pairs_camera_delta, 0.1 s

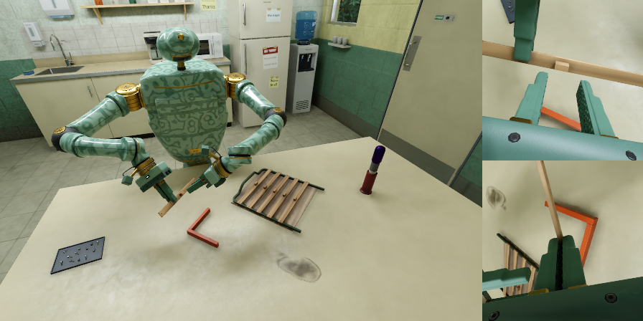R -235 131 782, 58 80 15, -79 51 33, 3. L -168 93 814, -78 52 34, 20 -30 93, 34. Base. Camera 692, -3 -83 -55

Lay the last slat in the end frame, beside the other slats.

R: position x=-1 y=+0 z=+0 rotation rx=+0.1 ry=+0.1 rz=+0.0 grip=+1 | L: position x=-11 y=+7 z=+4 rotation rx=-0.3 ry=-0.5 rz=+0.1 | base forward=+0 left=+0 turn_left=+0.0
